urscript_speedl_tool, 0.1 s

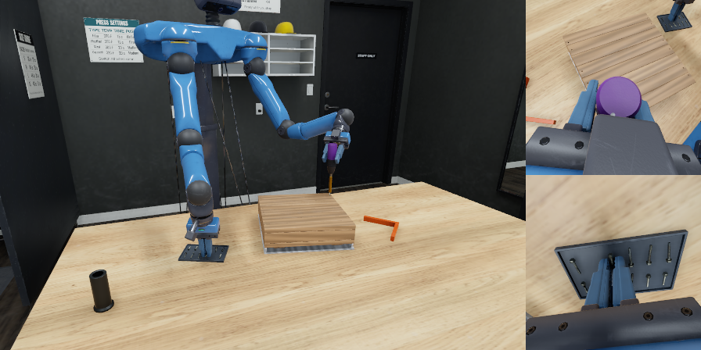R -188 540 895, 1 98 17, -100 0 3, 8. L 267 305 1191, -37 64 -67, -87 1 50, 41. Base. Camera 1317, 0 30 95, 100 1 0

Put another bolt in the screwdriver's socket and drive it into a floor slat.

speedl(in_tool([0.000, 0.000, 0.000, 0.00, 0.00, 0.00]), a=5) # right
rq_move(242) # right
speedl(in_tool([-0.017, -0.005, 0.018, 0.06, -0.01, -0.06]), a=5) # left
rq_move(171) # left
set_base([0.000, 0.000, 0.00])
